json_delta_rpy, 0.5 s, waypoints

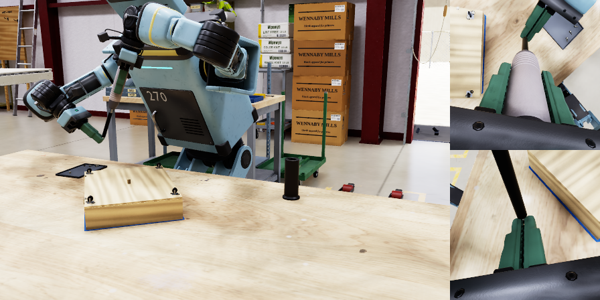R 409 -7 892, -38 66 -65, 87 50 0, 2. L 372 55 1048, 18 -31 -94, -67 -73 11, 33. Base. Camera 1254 1145 1168, -77 -60 -22, -61 79 -1

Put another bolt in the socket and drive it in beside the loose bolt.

{"right": {"position": {"x": -0.8, "y": 0.2, "z": 1.9}, "rotation": {"roll": -0.2, "pitch": -0.1, "yaw": -0.1}, "grip": 0.00}, "left": {"position": {"x": -0.2, "y": 0.7, "z": 2.0}, "rotation": {"roll": 0.8, "pitch": -1.1, "yaw": -3.6}, "grip": 0.01}}
